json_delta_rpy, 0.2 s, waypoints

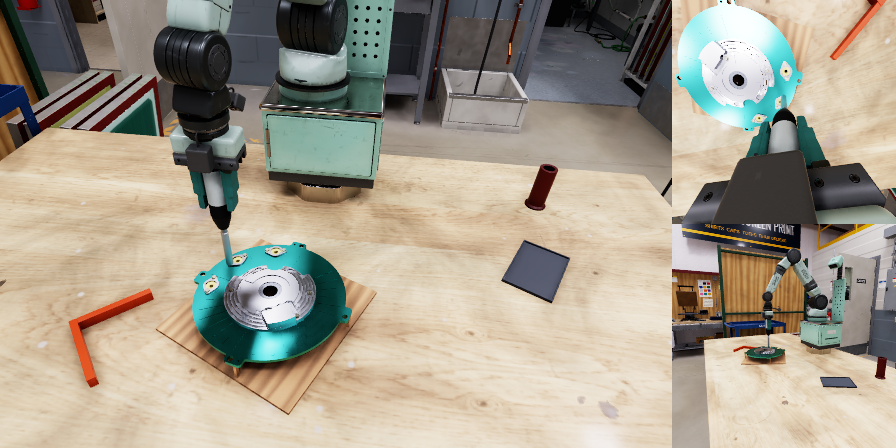R 374 -129 194, -1 0 -100, -2 -100 0, 35. Camera 916 107 600, -78 -6 -62, -11 99 3

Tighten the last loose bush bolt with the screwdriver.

{"arm": {"position": {"x": 0.0, "y": 0.0, "z": -3.0}, "rotation": {"roll": 0.0, "pitch": 0.1, "yaw": -0.1}, "grip": 0.00}}
